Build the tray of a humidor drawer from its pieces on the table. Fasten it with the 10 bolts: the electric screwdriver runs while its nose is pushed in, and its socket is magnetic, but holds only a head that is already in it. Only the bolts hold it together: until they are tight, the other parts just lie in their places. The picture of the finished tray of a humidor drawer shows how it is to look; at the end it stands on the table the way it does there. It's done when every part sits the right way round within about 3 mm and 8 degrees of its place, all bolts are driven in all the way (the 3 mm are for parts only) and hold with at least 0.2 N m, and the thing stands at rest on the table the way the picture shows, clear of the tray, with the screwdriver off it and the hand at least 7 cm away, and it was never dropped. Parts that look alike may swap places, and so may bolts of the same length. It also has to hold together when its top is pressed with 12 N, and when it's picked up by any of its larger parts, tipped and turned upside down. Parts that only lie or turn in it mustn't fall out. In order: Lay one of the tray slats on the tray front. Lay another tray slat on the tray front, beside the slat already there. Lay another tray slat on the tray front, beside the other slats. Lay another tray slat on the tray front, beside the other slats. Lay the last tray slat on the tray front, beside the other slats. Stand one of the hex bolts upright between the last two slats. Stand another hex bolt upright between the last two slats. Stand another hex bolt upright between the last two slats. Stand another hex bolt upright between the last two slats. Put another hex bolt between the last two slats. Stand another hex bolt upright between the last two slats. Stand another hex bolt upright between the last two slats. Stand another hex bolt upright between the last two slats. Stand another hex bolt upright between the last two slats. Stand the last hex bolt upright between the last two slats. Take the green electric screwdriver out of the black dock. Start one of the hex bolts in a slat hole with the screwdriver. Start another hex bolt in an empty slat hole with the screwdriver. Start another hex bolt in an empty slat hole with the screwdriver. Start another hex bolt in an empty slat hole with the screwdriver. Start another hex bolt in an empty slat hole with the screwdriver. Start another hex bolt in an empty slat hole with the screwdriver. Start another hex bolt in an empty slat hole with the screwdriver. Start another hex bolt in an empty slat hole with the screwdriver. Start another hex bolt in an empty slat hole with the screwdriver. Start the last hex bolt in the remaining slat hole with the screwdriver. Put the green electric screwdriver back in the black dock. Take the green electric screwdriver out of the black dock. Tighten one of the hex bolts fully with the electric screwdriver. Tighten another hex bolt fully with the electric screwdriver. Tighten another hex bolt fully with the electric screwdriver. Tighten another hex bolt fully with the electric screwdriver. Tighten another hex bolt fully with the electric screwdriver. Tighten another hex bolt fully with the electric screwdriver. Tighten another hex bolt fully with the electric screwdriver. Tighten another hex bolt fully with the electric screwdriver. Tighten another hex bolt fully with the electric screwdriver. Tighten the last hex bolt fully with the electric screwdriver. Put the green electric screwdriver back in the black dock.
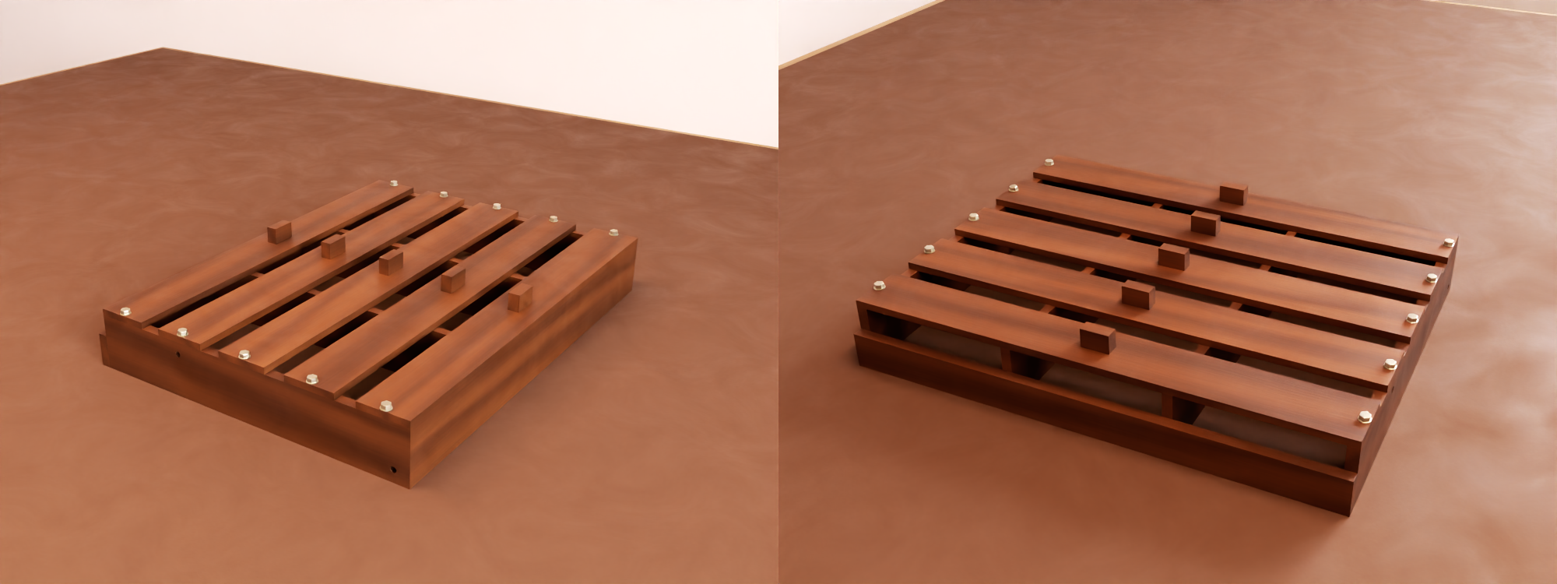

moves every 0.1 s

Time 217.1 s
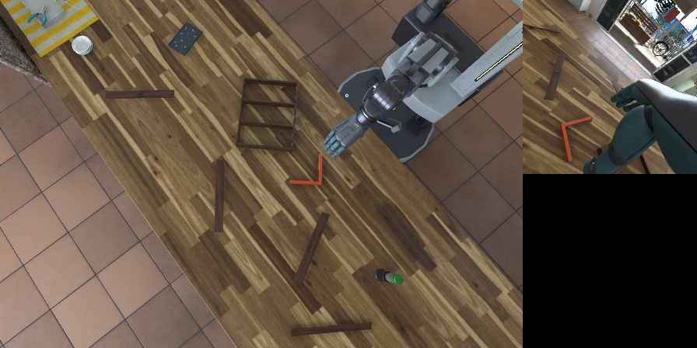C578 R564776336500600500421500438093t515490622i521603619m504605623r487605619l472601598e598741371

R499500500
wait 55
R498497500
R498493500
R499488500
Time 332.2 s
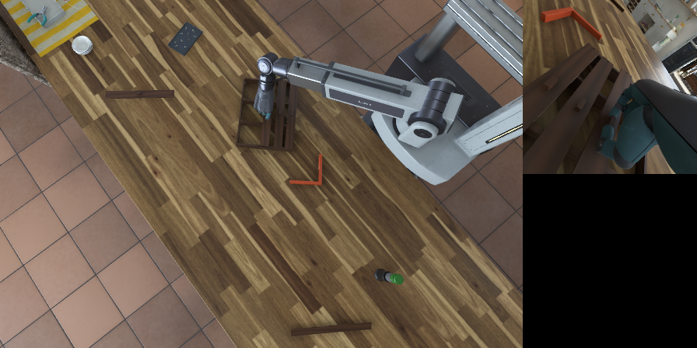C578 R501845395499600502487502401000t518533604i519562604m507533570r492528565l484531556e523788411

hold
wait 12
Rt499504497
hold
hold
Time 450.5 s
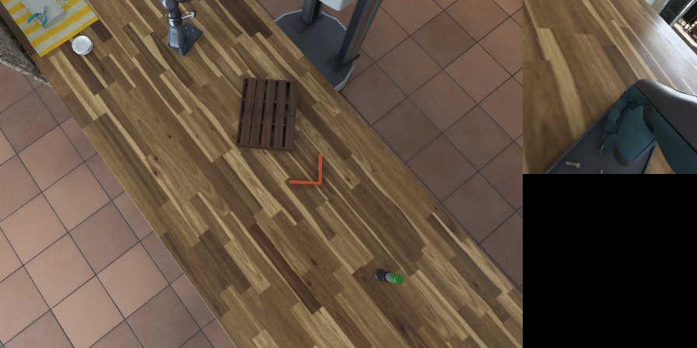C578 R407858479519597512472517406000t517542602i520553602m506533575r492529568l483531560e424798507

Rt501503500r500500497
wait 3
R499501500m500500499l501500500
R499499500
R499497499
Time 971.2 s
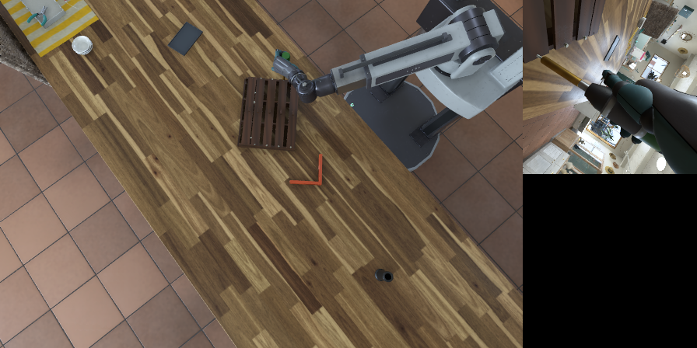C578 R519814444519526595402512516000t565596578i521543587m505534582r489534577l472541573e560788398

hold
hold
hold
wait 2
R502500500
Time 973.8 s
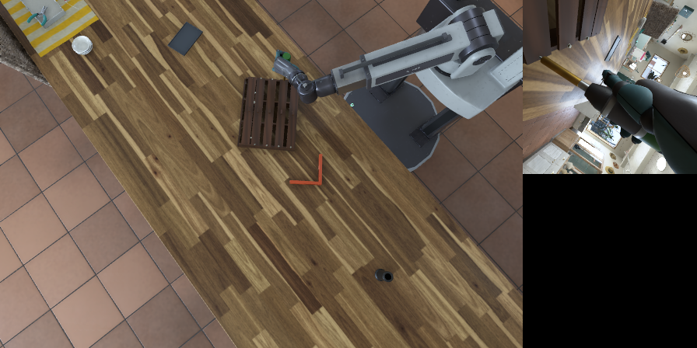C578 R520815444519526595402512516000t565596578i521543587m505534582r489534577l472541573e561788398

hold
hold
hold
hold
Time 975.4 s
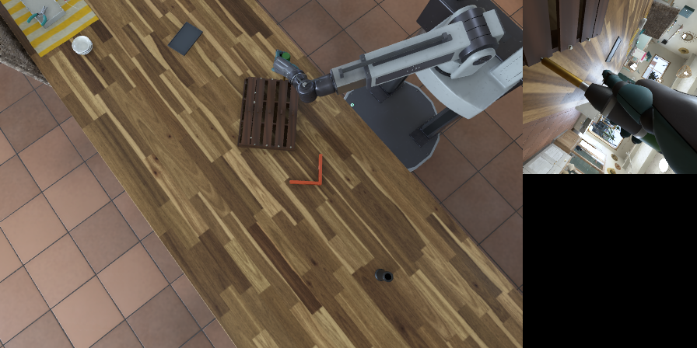C578 R519816445519527594402512516000t565596578i521543587m505534582r489534577l472541573e560789399

hold
R500502499
R500502500
R499502501
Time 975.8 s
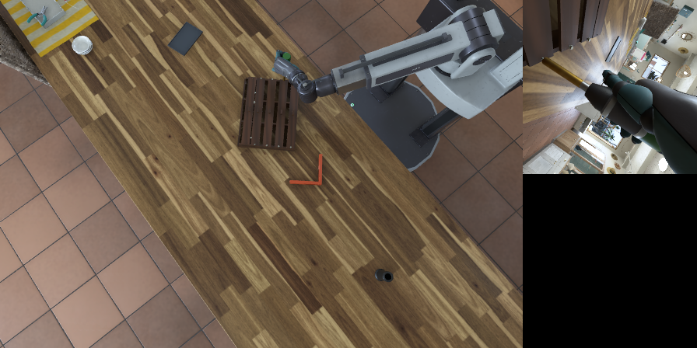C578 R520816444519527594402511516000t565597578i521543587m505534582r489534577l472541573e561789399

hold
hold
R499502500
hold
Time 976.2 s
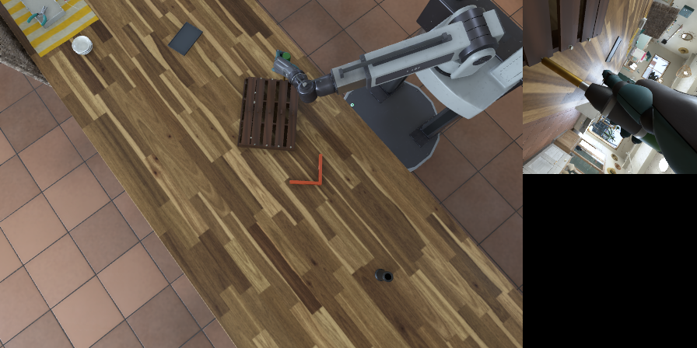C578 R520816445519528594402512516000t565596578i521543587m505534582r489534577l472541573e560789399

hold
hold
R499501499
R500500498
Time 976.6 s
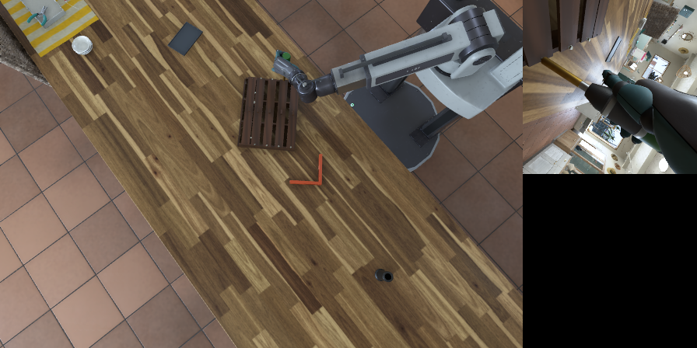C578 R519816444519527594402512516000t565596578i521543587m505534582r489534577l472541573e560789399

R500499498
R499499498
hold
hold
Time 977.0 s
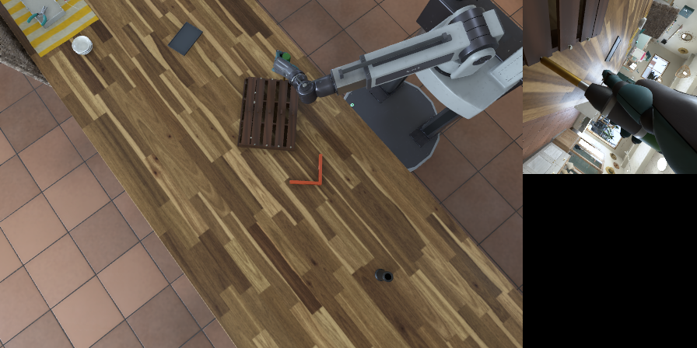C578 R519816444519526595402512516000t565596578i521543587m505534582r489534577l472541573e560789398

hold
hold
hold
hold
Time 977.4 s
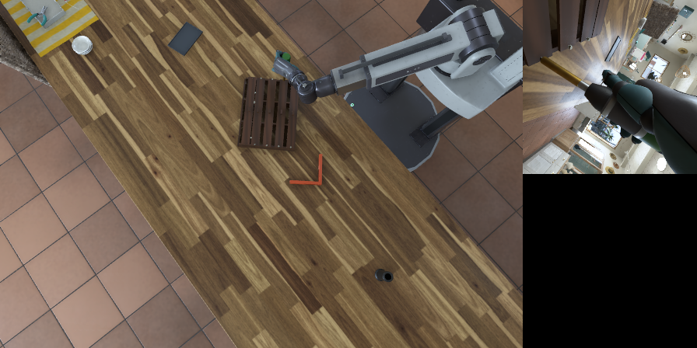C578 R519816444519526595402512516000t565596578i521543587m505534582r489534577l472541573e560789398

hold
hold
hold
hold
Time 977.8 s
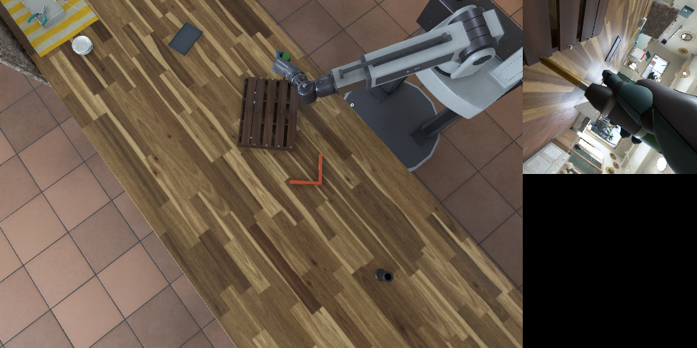C578 R519816444519526595402512516000t565596578i521543587m505534582r489534577l472541573e560789398

hold
hold
hold
hold
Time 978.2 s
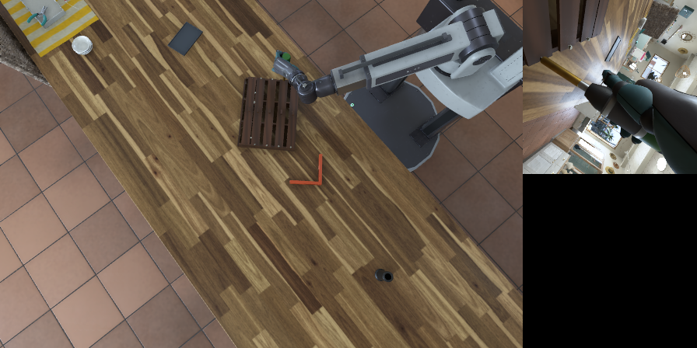C578 R519816444519526595402512516000t565596578i521543587m505534582r489534577l472541573e560789398

hold
hold
hold
hold
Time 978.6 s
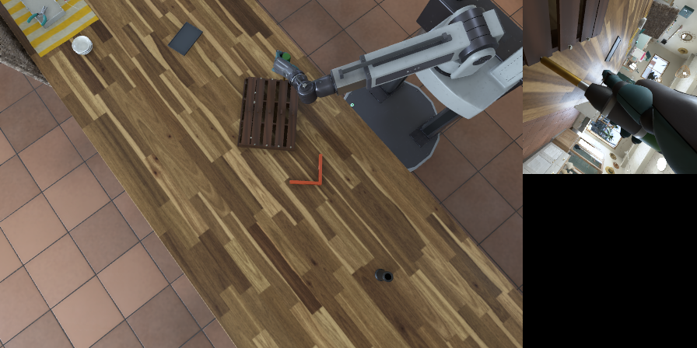C578 R519816444519526595402512516000t565596578i521543587m505534582r489534577l472541573e560789398

hold
hold
hold
hold
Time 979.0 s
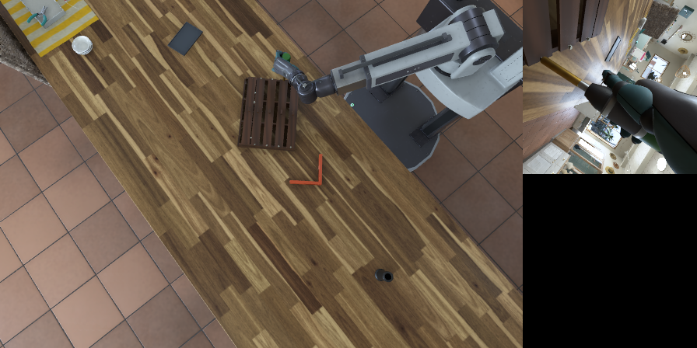C578 R519816444519526595402512516000t565596578i521543587m505534582r489534577l472541573e560789398

hold
hold
hold
hold
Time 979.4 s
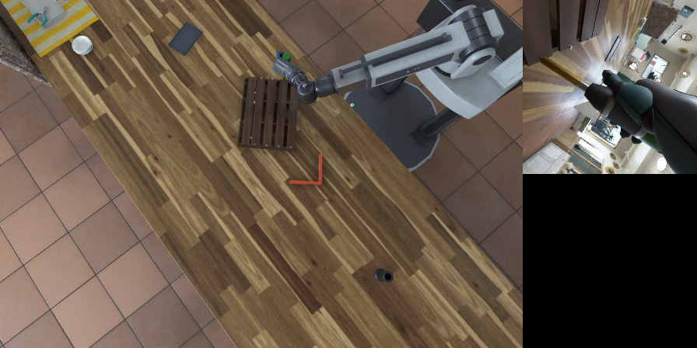C578 R519816444519526595402512516000t565596578i521543587m505534582r489534577l472541573e560789398

hold
hold
hold
hold
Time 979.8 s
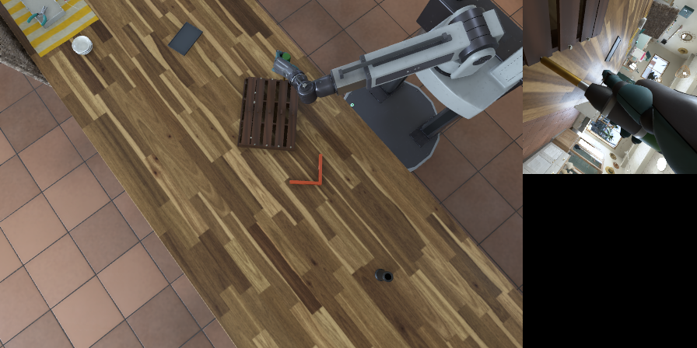C578 R519816444519526595402512516000t565596578i521543587m505534582r489534577l472541573e560789398

R498500499500500499500
R496499498501500497500
R493499497502500494500
R490498496503500490500
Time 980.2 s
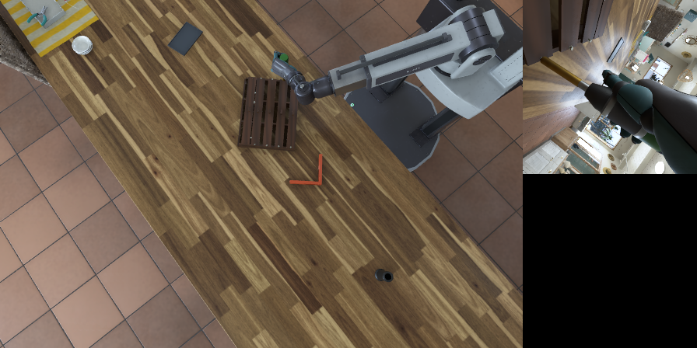C578 R518816443520523595403518517000t565596578i521543587m505534582r489534577l472541573e558789397

R487499496503500488500
R485499495504500486500
R484500494504500486500
R484501494504500486500
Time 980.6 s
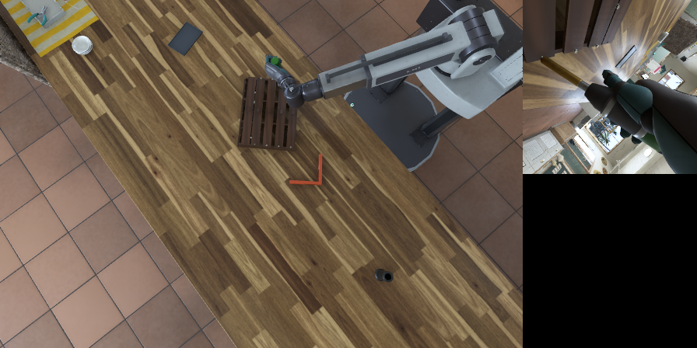C578 R512815441524512596408535518000t565596578i521543587m505534582r489534577l472541573e549789395

R485502495504500486500
R488502495503500488500
R491501497502500491500
R494498498501500495500
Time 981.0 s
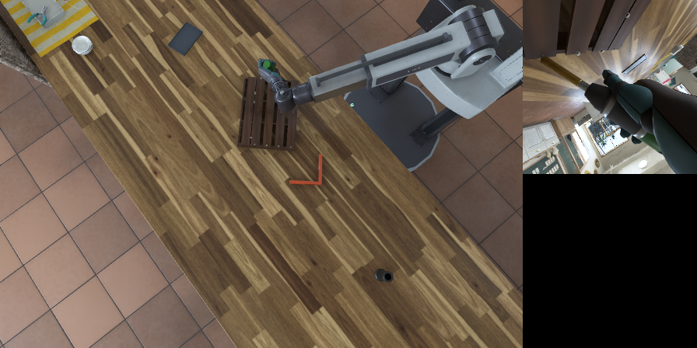C578 R507816440525503597415548521000t565596578i521543587m505534582r489534577l472541573e540791392

R497496499500500499500
R501496500499500502500
R504496501498500504500
R506496501497500506500
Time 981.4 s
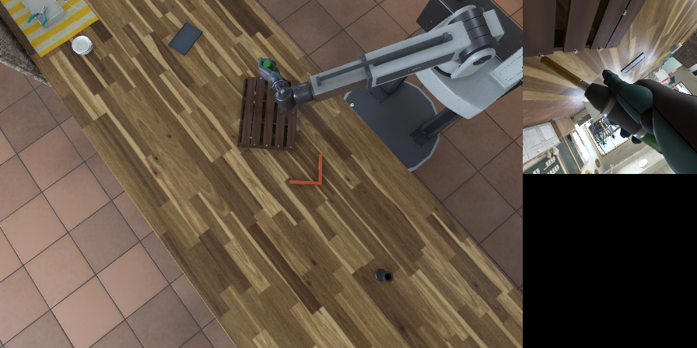C578 R508814440525505597413546520000t565596578i521543587m505534582r489534577l472541573e540790392

R508496502497500508500
R510496503496500511500
R513496504495500513500
R515496504495500515500
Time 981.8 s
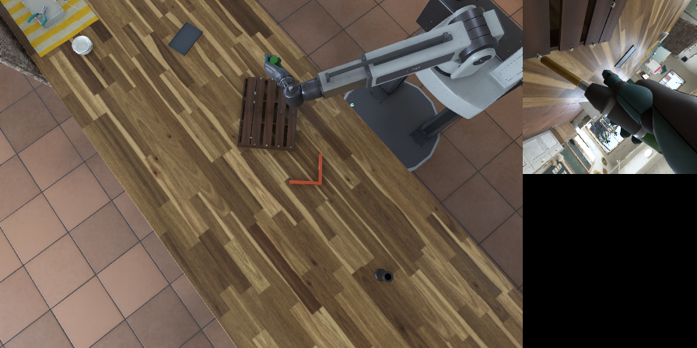C578 R512813441523515596407531518000t565596578i521543587m505534582r489534577l472541573e548788394

R515496504495500516500
R514496504495500514500
R511497503496500511500
R507498502497500507500
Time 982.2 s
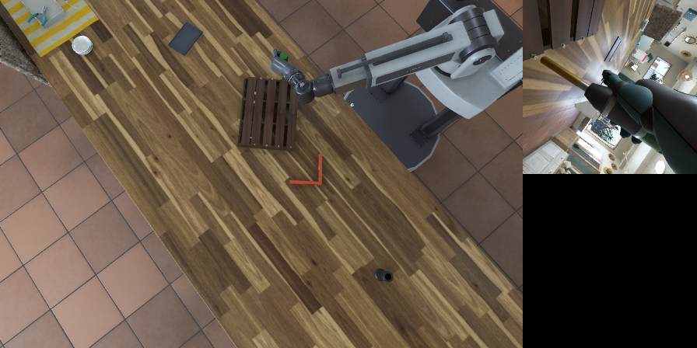C578 R518812443519525595402514516000t565596578i521543587m505534582r489534577l472541573e558786397

R504499501498500504500
hold
hold
R499499499
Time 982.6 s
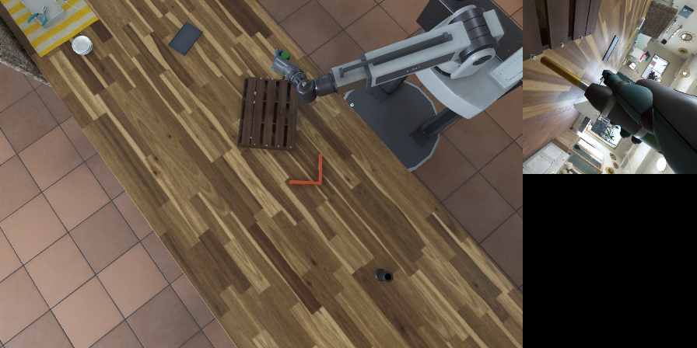C578 R519812443519526595402512516000t565596578i521543587m505534582r489534577l472541573e559786398

hold
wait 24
R497498499
R493496497
R486495493
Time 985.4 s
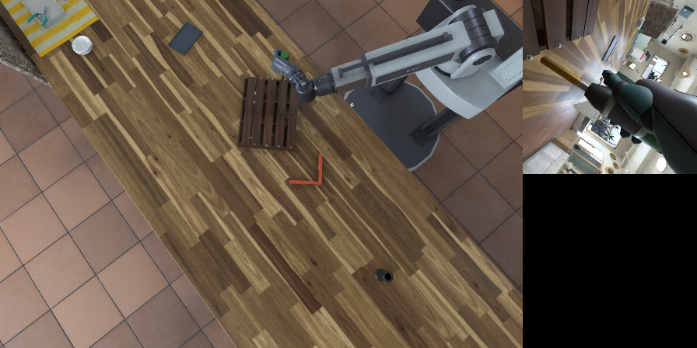C578 R517811443519526595402512516000t565596578i521543587m505534582r489534577l472541573e558785397

R479495490500499501500
R471495487500498501500
R465495484
R461495482499498500500
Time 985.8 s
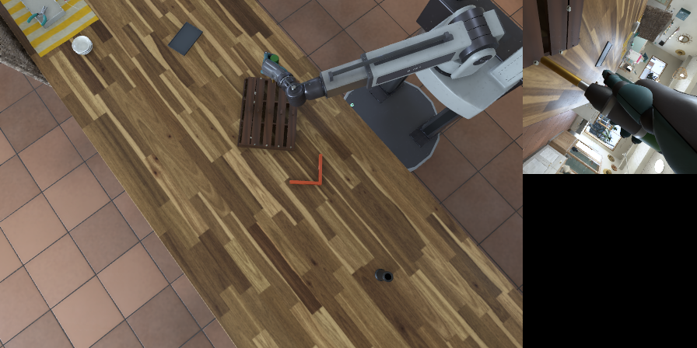C578 R506809438518526595402511515000t565596578i521543587m505534582r489534577l472541573e548784393

R461496481499497500500
R465499482500497500500
R471504486500498500500
R480508491
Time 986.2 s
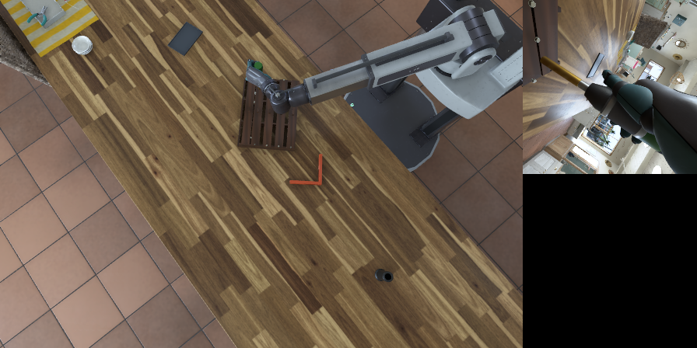C578 R491809430515526595401512512000t565596578i521543587m505534582r489534577l472541573e534785387

R491510496
R498507499
R501503500
hold
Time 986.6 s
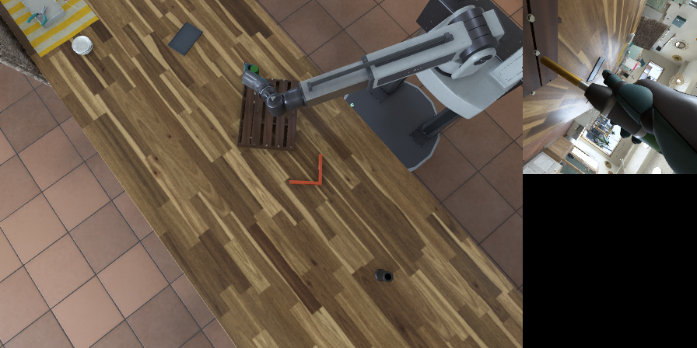C578 R489813430515526595401512512000t565596578i521543587m505534582r489534577l472541573e532787386

R500500500
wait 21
R499500500499499500500
R496503500499496500500
R494505500500494500500
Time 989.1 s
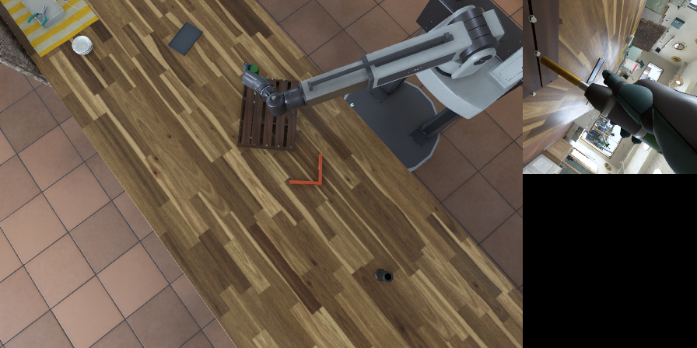C578 R488813430512526596401512509000t565596578i521543587m505534582r489534577l472541573e532788386

R495505500500493500500
R497505500499494500500
R499504500499496500500
R500502500
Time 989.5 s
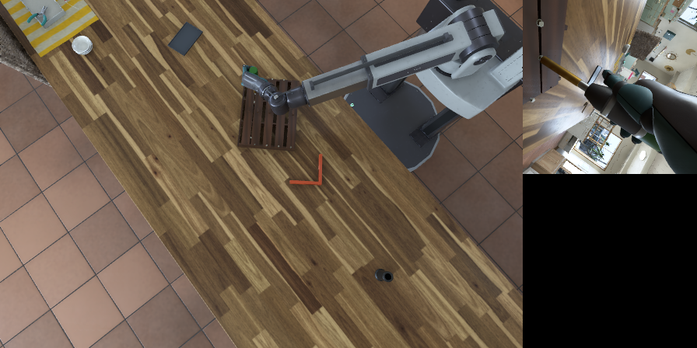C578 R486816430504526596401512501000t565596578i521543587m505534582r489534577l472541573e535790388

R500501500
R499501499
hold
hold
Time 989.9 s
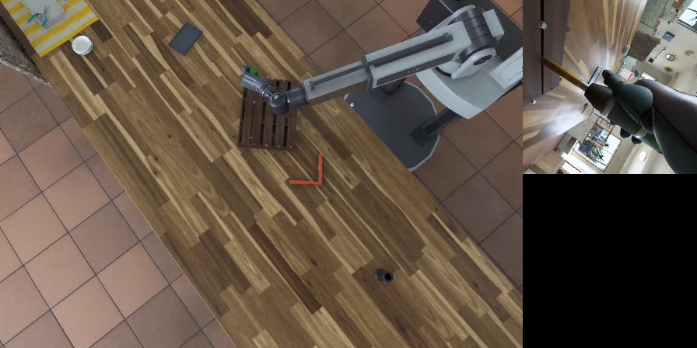C578 R486816430504526596401512501000t565596578i521543587m505534582r489534577l472541573e535790388

hold
hold
hold
hold
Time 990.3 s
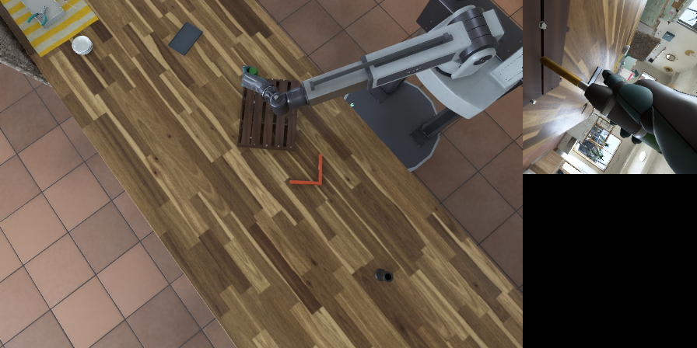C578 R486816430504526596401512501000t565596578i521543587m505534582r489534577l472541573e535790388

hold
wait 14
R500500500
hold
hold
